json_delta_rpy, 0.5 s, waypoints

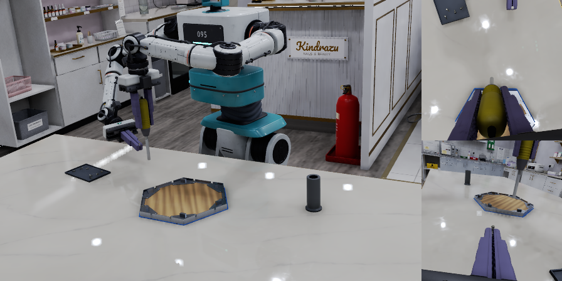R 384 -141 68, 17 96 -23, 98 -17 0, 2. L 477 39 217, 0 0 -100, -100 7 0, 34. Base. Camera 1464 1359 721, -66 -68 -34, -70 71 -7

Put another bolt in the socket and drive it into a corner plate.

{"right": {"position": {"x": -0.5, "y": -0.5, "z": 0.3}, "grip": 0.00}, "left": {"position": {"x": -62.5, "y": -116.4, "z": 17.0}, "rotation": {"roll": -0.1, "pitch": 0.0, "yaw": -25.0}, "grip": 0.19}, "base": {"forward": 0.1, "left": 0.0, "turn_left": 0.0}}
